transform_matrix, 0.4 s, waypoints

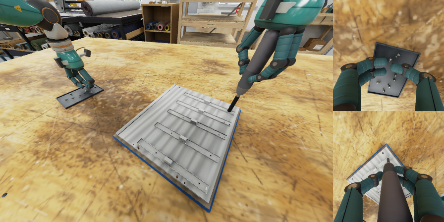R 489 -109 152, -2 1 -100, -83 -56 1, 21, tips 0 -18 143, 12 20 146, -12 19 146. L 491 456 13, 0 0 -100, -18 -98 0, 6, tips 0 12 129, 12 -11 130, -12 -11 131. Base. Head 15 45. Camera 186 21 278, 68 18 -71, 26 -97 0
right matrix: 0.564 -0.826 -0.024 0.489 -0.826 -0.564 0.008 -0.109 -0.020 0.015 -1.000 0.152; gripper: 0.021; thumb: 0.000 -0.018 0.143; index: 0.012 0.020 0.146; middle: -0.012 0.019 0.146
left matrix: 0.983 -0.183 0.000 0.491 -0.183 -0.983 0.000 0.456 0.001 0.000 -1.000 0.013; gripper: 0.006; thumb: 0.000 0.012 0.129; index: 0.012 -0.011 0.130; middle: -0.012 -0.011 0.131
base: 0.000 0.000 0.000
head: 0.263 0.786

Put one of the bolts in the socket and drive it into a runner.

right matrix: 0.562 -0.827 -0.024 0.490 -0.827 -0.563 0.010 -0.110 -0.022 0.014 -1.000 0.154; gripper: 0.006; thumb: 0.000 0.004 0.133; index: 0.012 -0.001 0.137; middle: -0.012 0.001 0.139
left matrix: 0.983 -0.183 0.000 0.492 -0.183 -0.983 0.000 0.456 0.000 0.000 -1.000 0.013; index: 0.012 -0.010 0.130
head: 0.261 0.785
